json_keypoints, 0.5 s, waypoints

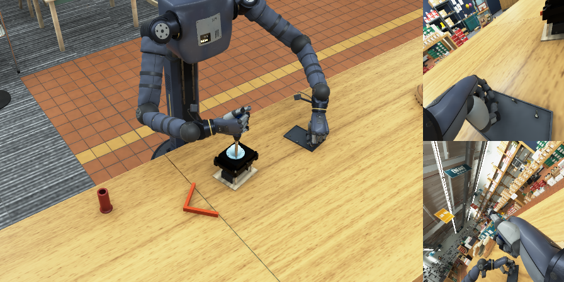R 580 -170 321, -17 98 11, 98 16 11, 0, tips 67 94 79, 21 39 77, 5 31 68, -11 30 67, -28 41 75. L 620 149 9, -8 -20 -98, -85 52 -3, 3, tips 17 -34 106, 18 -60 108, 7 -43 74, -9 -40 66, -21 -39 60. Base. Camera 1607 -1094 1415, -60 44 -67, 60 80 -1
{"right": {"points": [600.4, -287.8, 307.5, 570.2, -171.9, 319.9, 589.8, -168.8, 322.1], "thumb": [67.2, 94.3, 79.1], "index": [21.3, 38.7, 77.0], "middle": [5.2, 30.8, 67.5], "ring": [-10.6, 29.8, 66.6], "little": [-28.2, 41.1, 75.0]}, "left": {"points": [629.9, 172.7, 126.4, 610.7, 155.2, 8.7, 630.3, 143.4, 9.5], "thumb": [17.4, -33.8, 106.3], "index": [18.5, -60.1, 107.6], "middle": [6.6, -43.3, 73.9], "ring": [-9.5, -39.9, 66.0], "little": [-21.1, -39.1, 59.8]}, "base": [0.0, 0.0, 0.000]}

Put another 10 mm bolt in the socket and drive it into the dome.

{"right": {"points": [600.1, -287.8, 308.8, 569.8, -171.8, 320.5, 589.5, -168.6, 322.7], "thumb": [63.8, 96.0, 79.7], "index": [21.3, 38.3, 72.4], "middle": [5.5, 33.3, 63.4], "ring": [-10.9, 30.9, 63.0], "little": [-28.3, 41.1, 73.3]}, "left": {"points": [630.4, 174.0, 113.9, 611.8, 156.3, -3.9, 630.7, 144.8, -3.1], "thumb": [17.5, -33.6, 106.3], "index": [18.4, -59.3, 107.5], "ring": [-9.5, -39.9, 66.1], "little": [-21.2, -39.1, 59.3]}, "base": [-0.7, 0.0, 0.000]}
